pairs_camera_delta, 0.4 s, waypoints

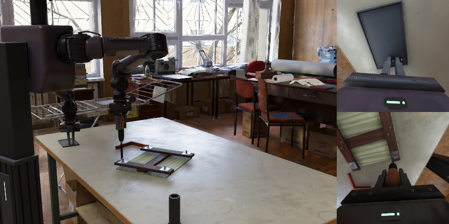R -229 70 1795, 1 98 21, -58 17 -80, 34. L -572 183 2186, 1 98 21, 98 -5 20, 12. Base. Camera 651, 0 -98 -21

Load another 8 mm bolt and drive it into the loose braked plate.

R: position x=+2 y=+1 z=-1 rotation rx=+0.3 ry=+0.0 rz=+0.0 grip=-33 | L: position x=+0 y=+0 z=+0 rotation rx=+0.0 ry=+0.0 rz=+0.0 | base forward=+0 left=+0 turn_left=+0.0
